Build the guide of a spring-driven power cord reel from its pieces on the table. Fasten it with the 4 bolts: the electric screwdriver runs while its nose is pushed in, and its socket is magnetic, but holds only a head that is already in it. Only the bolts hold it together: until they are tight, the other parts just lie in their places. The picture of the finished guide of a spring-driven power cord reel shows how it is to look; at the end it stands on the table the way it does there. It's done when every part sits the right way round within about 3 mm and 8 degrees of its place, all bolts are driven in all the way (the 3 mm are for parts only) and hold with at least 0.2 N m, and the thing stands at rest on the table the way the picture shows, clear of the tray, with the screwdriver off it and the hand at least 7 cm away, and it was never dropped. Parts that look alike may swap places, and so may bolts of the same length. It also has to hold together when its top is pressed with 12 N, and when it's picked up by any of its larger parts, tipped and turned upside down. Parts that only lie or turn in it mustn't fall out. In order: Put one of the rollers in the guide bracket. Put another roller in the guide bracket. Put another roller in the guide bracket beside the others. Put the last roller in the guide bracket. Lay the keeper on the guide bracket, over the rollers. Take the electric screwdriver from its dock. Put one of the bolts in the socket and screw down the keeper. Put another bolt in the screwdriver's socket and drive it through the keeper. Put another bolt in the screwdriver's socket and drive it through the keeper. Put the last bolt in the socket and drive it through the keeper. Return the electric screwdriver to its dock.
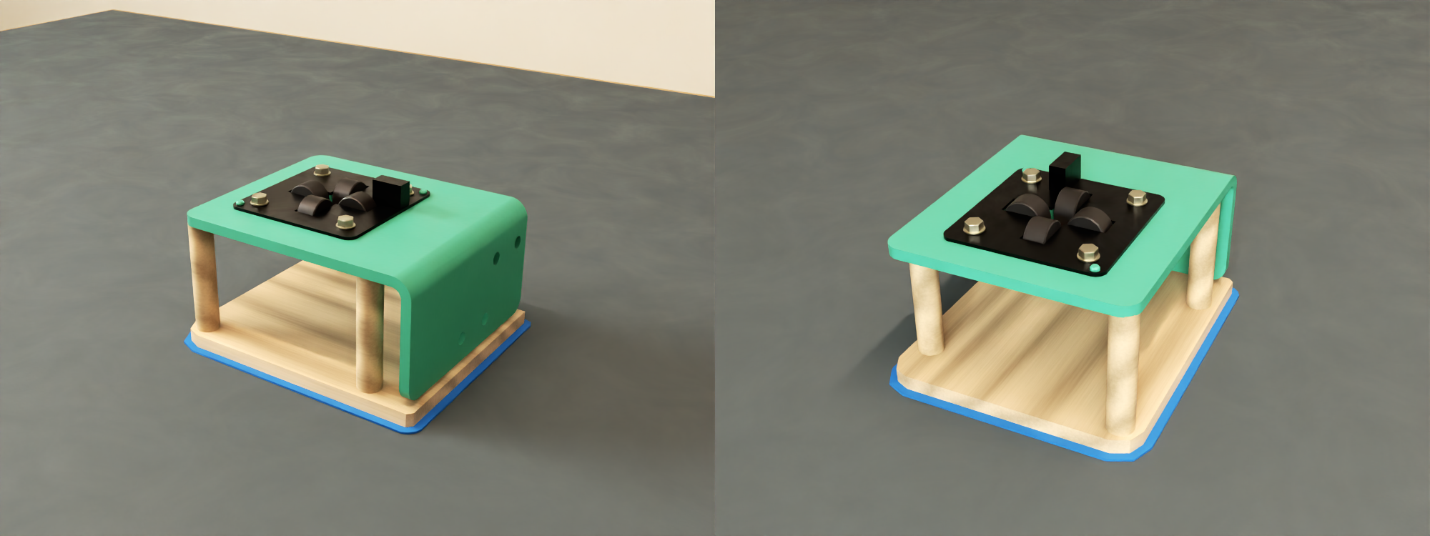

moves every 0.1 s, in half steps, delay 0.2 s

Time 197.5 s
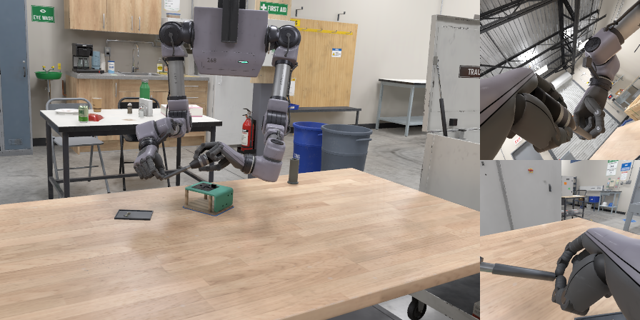C513 R445605616553576463466479408000t515540608i521552610m505544567r488541560l473539554e441577736 L474591624410540481543589488025t515472624i522432625m505432625r488457556l472460551e536569703

R496502500 Li500514495m499514494
R494502501 Li500514495m499514494
Li500514496m499514494
Li500514496m499514494
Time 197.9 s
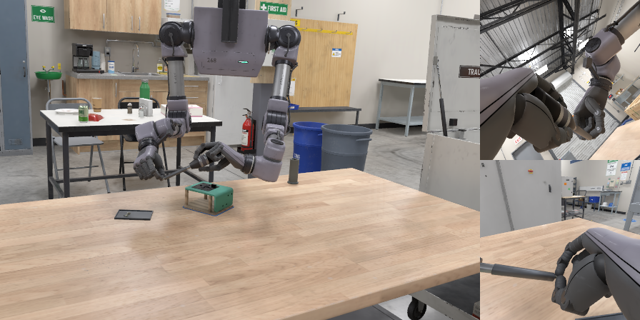C513 R444606616554576463466479408000t516540608i521552610m505544567r488541560l473539554e440577736 L474591624411541481543589488025t515472624i522432625m505432625r488457556l472460551e536569703

Li500514496m499514494
Li500514496m499514494
Li500515496m499514494
R500500500 Li500515496m499514494
R502500499t501502499i500496497 Li500515496m499514494
Rt500501500i500499499 Li500514495m499514494
Rt500499500i500501500 Li500514495m499514494
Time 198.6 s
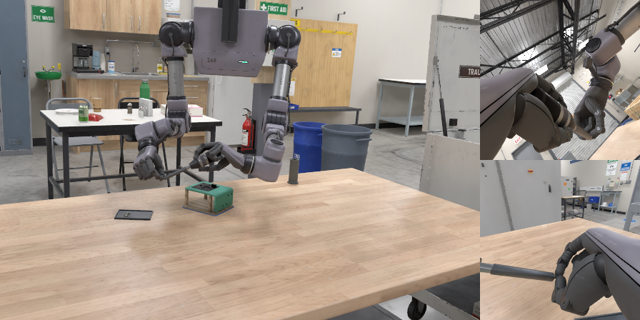C513 R444606616554576463466479408000t516540608i521552610m505544567r488541560l473539554e441577737 L474591624411541481543589488025t515472624i522432625m505432625r488457556l472460551e536569703

Li500514495m499514494
Rt500499500i500501500 Li500514496m499514494
Rt500498500i500502500 Li500514496m499514494
Rt500496500i500504500 Li500514496m499514494
